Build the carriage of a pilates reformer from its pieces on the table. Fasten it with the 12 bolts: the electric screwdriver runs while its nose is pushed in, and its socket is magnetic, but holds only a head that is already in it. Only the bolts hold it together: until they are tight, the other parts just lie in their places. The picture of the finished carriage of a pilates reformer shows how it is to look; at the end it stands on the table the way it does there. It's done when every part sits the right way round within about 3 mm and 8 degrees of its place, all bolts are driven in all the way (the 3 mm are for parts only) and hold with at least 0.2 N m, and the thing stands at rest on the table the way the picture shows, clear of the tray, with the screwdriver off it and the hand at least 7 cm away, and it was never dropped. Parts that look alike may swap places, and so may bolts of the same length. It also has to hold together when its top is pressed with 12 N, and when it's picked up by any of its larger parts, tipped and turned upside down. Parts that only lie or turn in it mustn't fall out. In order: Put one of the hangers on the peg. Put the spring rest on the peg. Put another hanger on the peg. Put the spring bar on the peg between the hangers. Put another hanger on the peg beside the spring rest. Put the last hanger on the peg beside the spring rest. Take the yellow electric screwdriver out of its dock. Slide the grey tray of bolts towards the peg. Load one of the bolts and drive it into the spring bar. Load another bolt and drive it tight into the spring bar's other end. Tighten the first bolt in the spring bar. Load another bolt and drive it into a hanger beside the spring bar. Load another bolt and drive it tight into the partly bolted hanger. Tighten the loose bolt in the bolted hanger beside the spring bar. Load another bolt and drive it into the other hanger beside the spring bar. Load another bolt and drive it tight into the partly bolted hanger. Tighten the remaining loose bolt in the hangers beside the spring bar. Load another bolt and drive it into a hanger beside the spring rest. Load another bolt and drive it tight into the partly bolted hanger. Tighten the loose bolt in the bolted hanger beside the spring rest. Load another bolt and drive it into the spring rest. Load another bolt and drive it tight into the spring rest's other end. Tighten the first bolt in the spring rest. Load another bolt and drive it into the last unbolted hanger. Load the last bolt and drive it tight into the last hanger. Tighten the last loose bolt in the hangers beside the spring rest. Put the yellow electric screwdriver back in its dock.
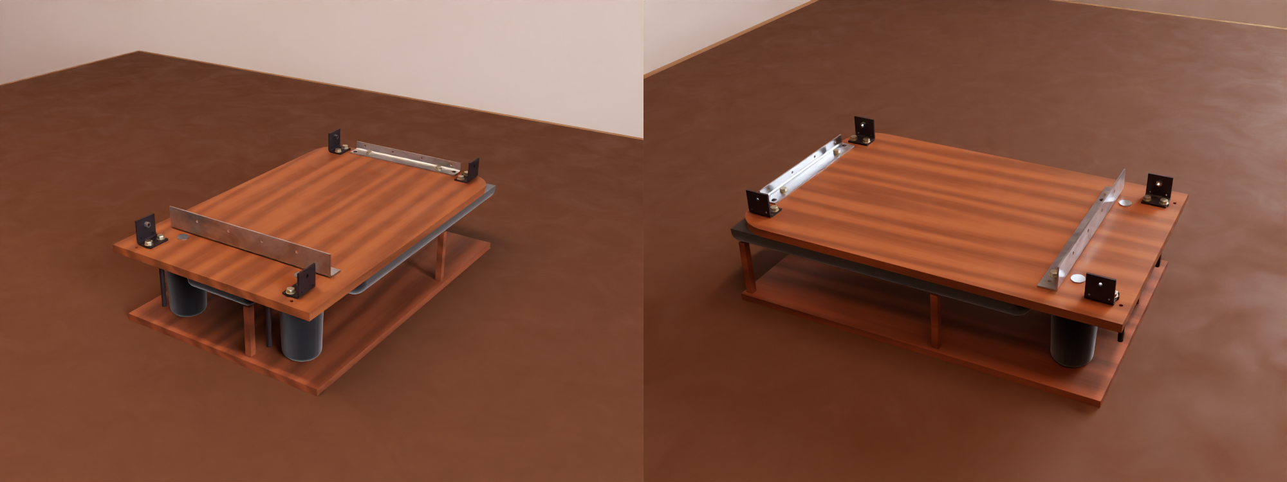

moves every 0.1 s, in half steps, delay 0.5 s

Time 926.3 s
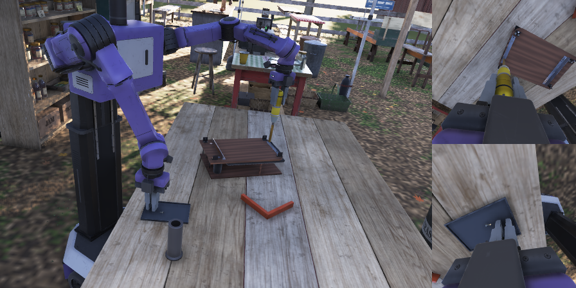C526 R464669464500600500403500526009e427539459 L573607569500600497411498454034e521547635

hold
hold
hold
hold
hold
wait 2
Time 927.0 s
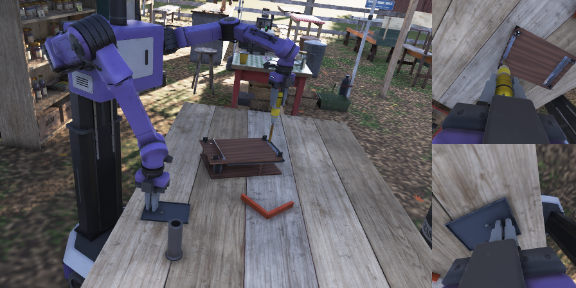C526 R464669464500600500403500526009e428538459 L573608569500600497411499454034e521547635

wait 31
R500502500e498504497
R500504500
R499508498
R499508498
R497510500
R498508501
R500500500
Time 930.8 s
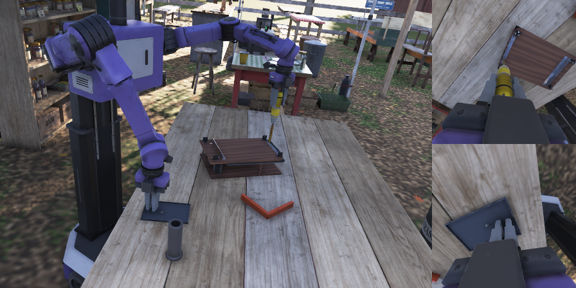C526 R464670464500600500403500526009e427539459 L573608569500600497411499454034e521547635

hold
hold
R498500501
hold
hold
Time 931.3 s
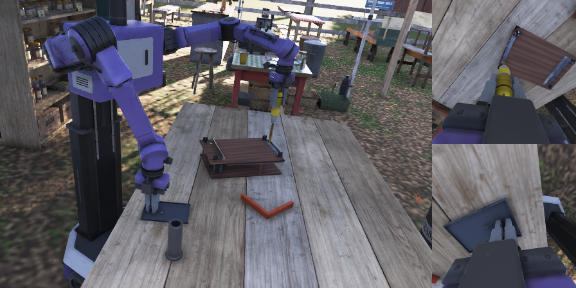C526 R464671464500600500403500526009e428540459 L573608569500600497411499454034e521547635

hold
L500500500
L498502501
L498506501
L500510500
L501510502
hold
L501508502
hold
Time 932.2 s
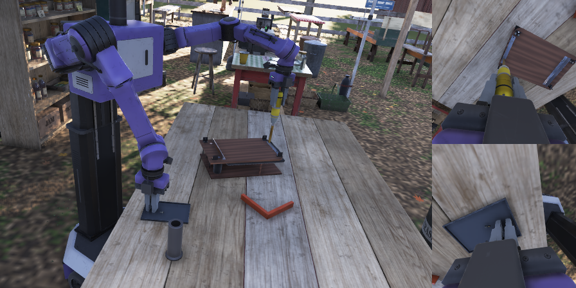C526 R464671464500600500403500526009e428540459 L573608569500600497411499454034e521547635

hold
hold
R500500500500500500497
hold
R500500500500500500497
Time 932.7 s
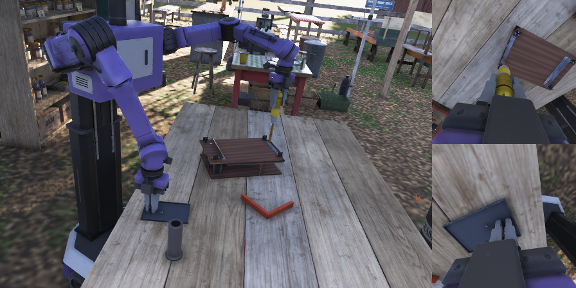C526 R464671464500600500403500526009e428540459 L573609569500600497411499454034e521547635

hold
R502500499
hold
hold
R500500500500500500505
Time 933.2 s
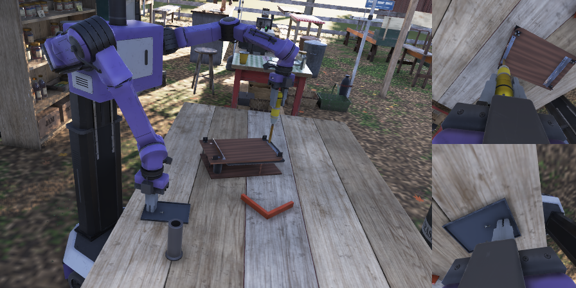C526 R464671464500600500403500526003e428540459 L573609569500600497411499454034e521547635

hold
hold
hold
hold
hold
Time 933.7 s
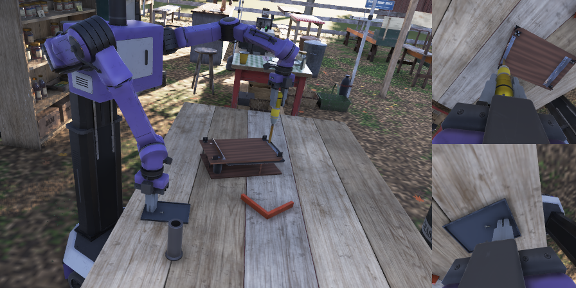C526 R464671464500600500403500526001e428540459 L573609569500600497411499454034e521547635

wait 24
R501498502500500500490
R501490502
R502478503 L501508502
R510460510502500499500 L501510502
R520446523506502498500
R539444546512504496500e475478494
R559448566518506494500
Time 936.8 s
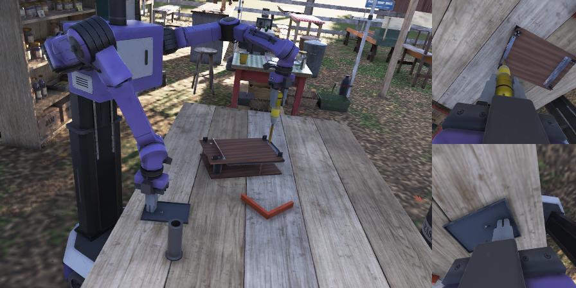C526 R464671464500600500403500526002e428540459 L573609569500600497411499454034e521547635

R573452580521508492500 L501508502
R576452588523508490500e500506497
R576454591523508490500
R571456592524508489500
R571458592526508491500
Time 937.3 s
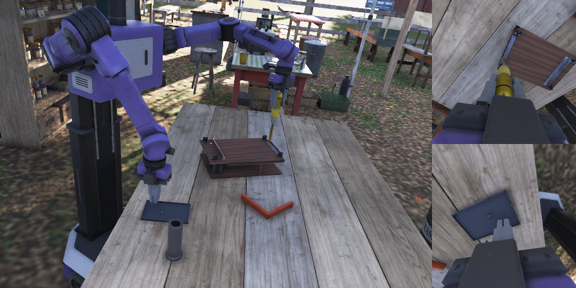C526 R467662468502600503404501527001e424534459 L573609569500600497411499454034e521547635

R572462593524508489500e518518504
R575466596524508489500
R576470598524508489500
R575474596524508489500
R576476595524508489500e534536512
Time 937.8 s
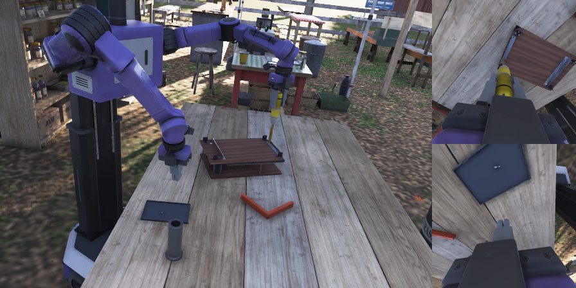C526 R483651487509598519406503533001e425534459 L573609569500600497411499454034e521547635

R576480595526508488500
R578484594527510490500
R580490593526510488500
R580496593524510489500
R580500593524510489500e541564532
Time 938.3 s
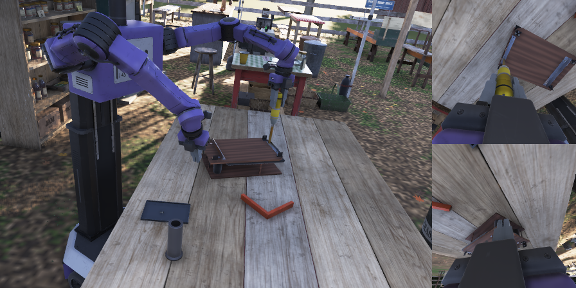C526 R499644508518592535408503539001e431539462 L573609569500600497411499454034e521547635

R580502593526510488500
R580506590526510488500
R575510586523508488500 L500506500
R559524568518506491500
R541536544512506493500
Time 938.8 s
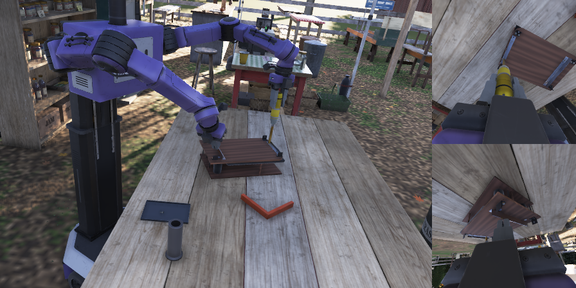C526 R516640529527582550411502546001e440548467 L573609569500600497411499454034e521547635

R521546522
R509546508
R503536500
R500526500
hold
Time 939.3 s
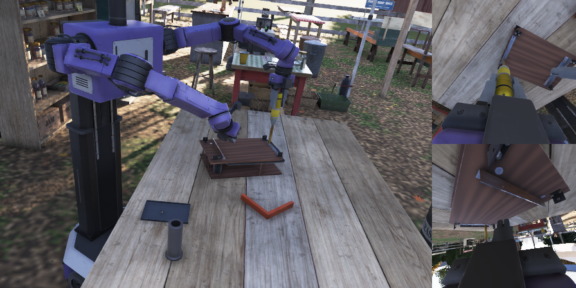C526 R533641549536569562414499551001e449564476 L573609569500600497411499454034e521548635

hold
R499502498
hold
hold
R500502500
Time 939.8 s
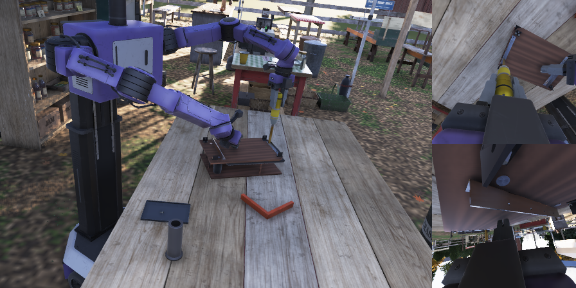C526 R535650551539567564415499552001e450573480 L573609569500600497411499454034e521548635

hold
hold
hold
hold
hold
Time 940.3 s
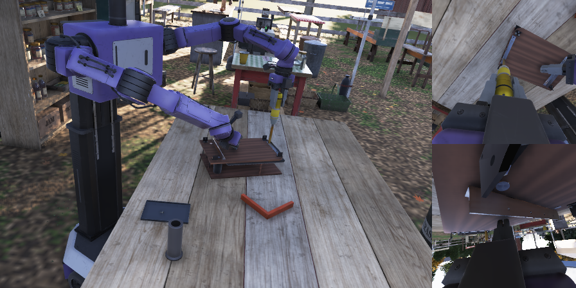C526 R535650551539567564415499553001e450573479 L573609569500600497411499454034e521548635

hold
hold
hold
hold
hold
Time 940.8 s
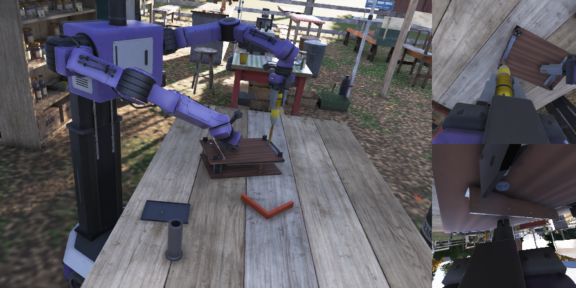C526 R535650551539567563415500552001e450573480 L573609569500600497411499454034e521548635

hold
hold
hold
hold
hold
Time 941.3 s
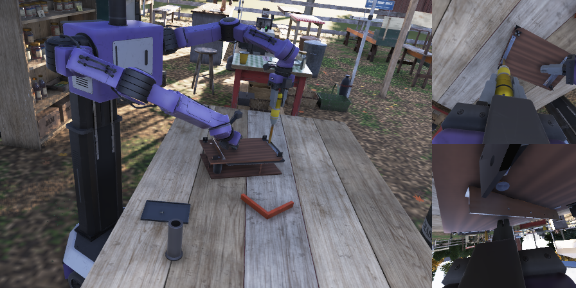C526 R535650551539567563415499552001e450573479 L573609569500600497411499454034e521548635

hold
hold
hold
hold
hold
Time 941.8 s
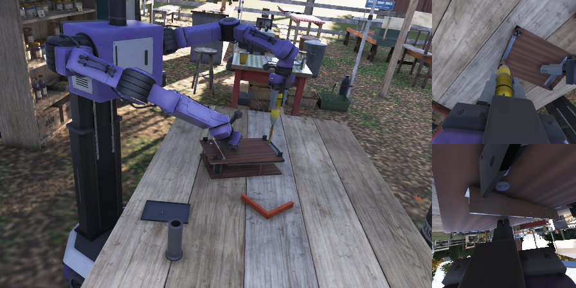C526 R535650551539567563415499552001e450573479 L573609569500600497411499454034e521548635

hold
hold
hold
hold
hold
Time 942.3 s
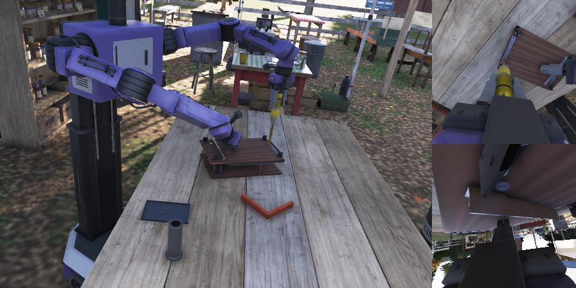C526 R535650551539567563415499552001e450573479 L573609569500600497411499454034e521548635

hold
hold
hold
hold
hold
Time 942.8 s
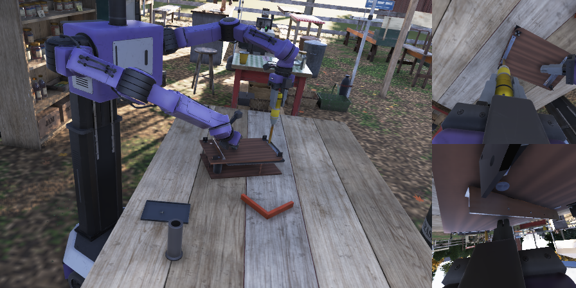C526 R535650551539567563415499552001e450573479 L573609569500600497411499454034e521548635

hold
hold
hold
hold
hold
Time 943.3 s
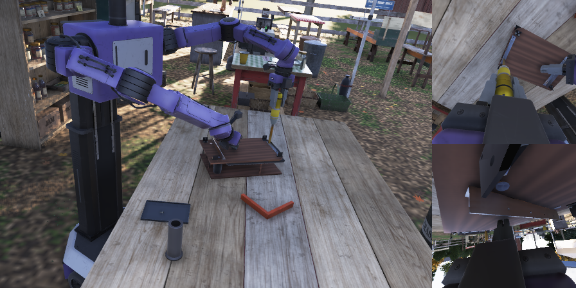C526 R535650551539567563415499552001e450573479 L573609569500600497411499454034e521548635

L501504502
L501496502
L498488501
L498482501
L500476487
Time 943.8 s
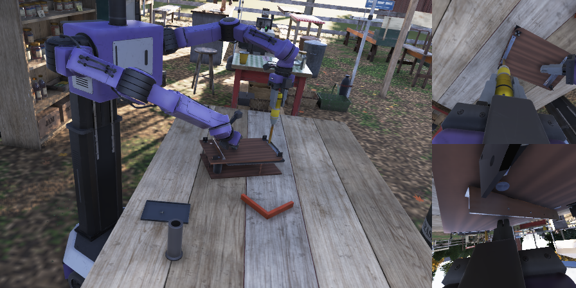C526 R535650551539567563415499552001e450573479 L573609569500600497411499454034e521548635

L502478466
L508488444
L511494434
L514496432
L515498436
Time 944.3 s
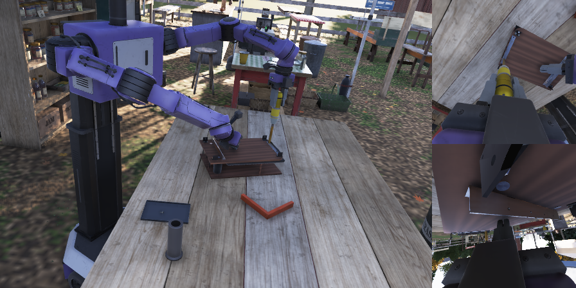C526 R535650551538567564415499552001e450573479 L573608569500600497411499454034e521547635

L516500445
L515504456
L511508472
L508510487e504514485
L505508496
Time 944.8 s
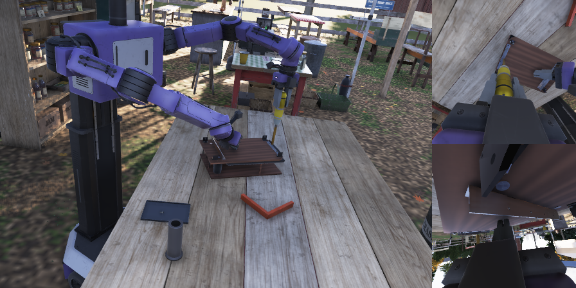C526 R535650551539567564415499552001e450573479 L575606559500600498411499454034e523545624

hold
hold
hold
hold
hold
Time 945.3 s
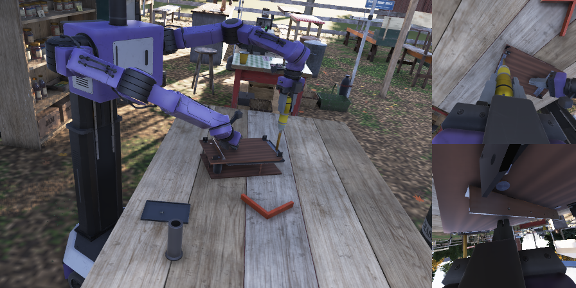C526 R535650551539567564415499552001e450573479 L578607550500600498411499454034e523547613

hold
hold
hold
hold
hold
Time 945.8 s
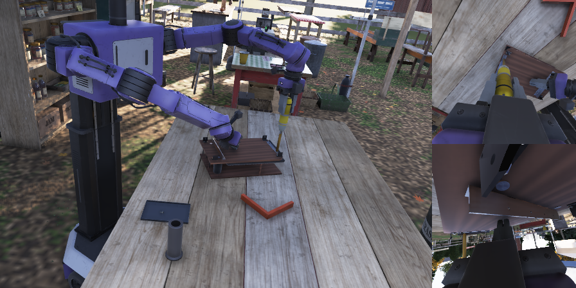C526 R535650551539567564415499552001e450573479 L578608550500600497411499454034e524548613

hold
hold
hold
hold
hold
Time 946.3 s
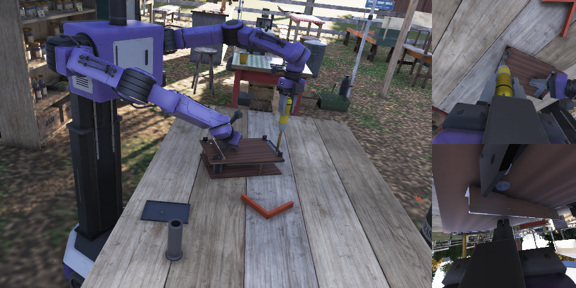C526 R535650551539567564415499552001e450573479 L578608550500600497411499454034e524548613

hold
hold
hold
hold
hold
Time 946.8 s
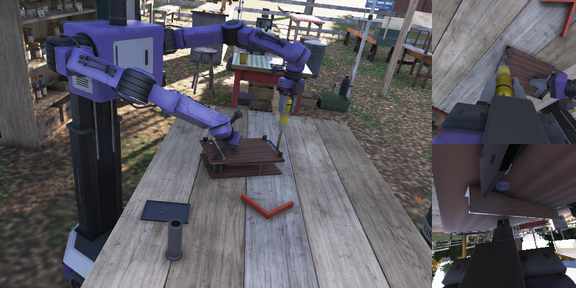C526 R535650551539567564415499552001e450573479 L578608550500600497411499454034e524548613

hold
hold
hold
hold
hold
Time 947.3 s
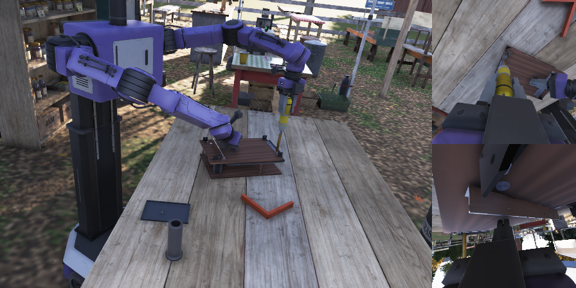C526 R535650551539567564415499552001e450573479 L578608550500600497411499454034e524548613

hold
hold
hold
hold
hold
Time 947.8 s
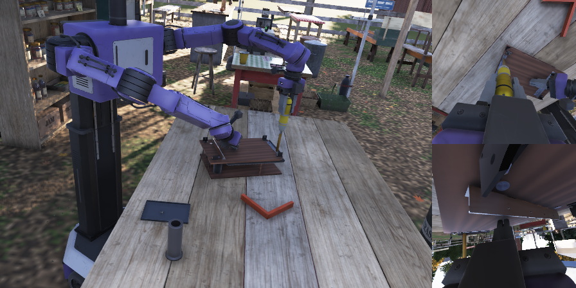C526 R535650551539567564415499552001e450573479 L578608550500600497411499454034e524548613

hold
hold
hold
hold
hold
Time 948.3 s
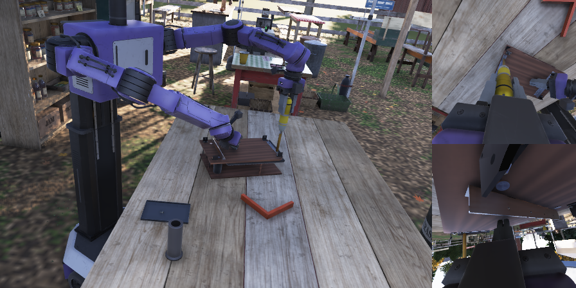C526 R535650551539567564415499552001e450573479 L578608550500600497411499454034e524548613

hold
L501500502
L503500500
L506500501
L504502499
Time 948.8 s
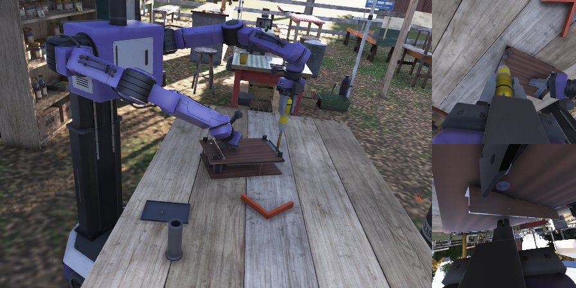C526 R535650551539567564415499552001e450573479 L578608550500600497411499454034e524548613

L502506499
L500512500
L499514498
L500516500
hold
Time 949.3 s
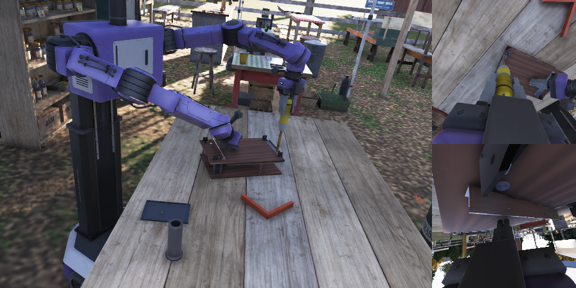C526 R535650551539567564415499552001e450573479 L578608550500600497411499454034e524548613

hold
hold
hold
hold
hold
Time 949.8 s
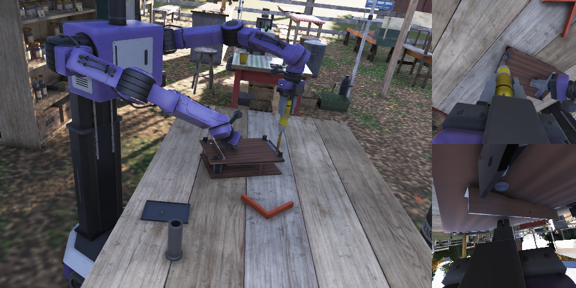C526 R535650551539567563415500552001e450573480 L578609550500600497411499454034e524548613

hold
hold
hold
hold
hold
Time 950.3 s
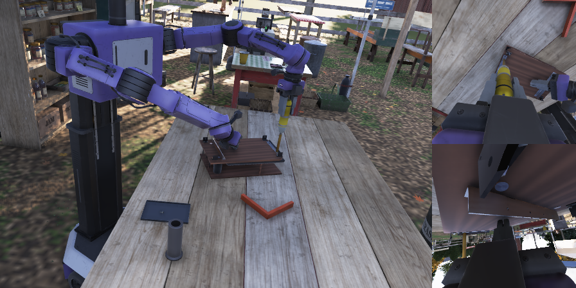C526 R535650551539567563415499552001e450573480 L578610550500600497411499454034e524549613

hold
hold
hold
hold
hold
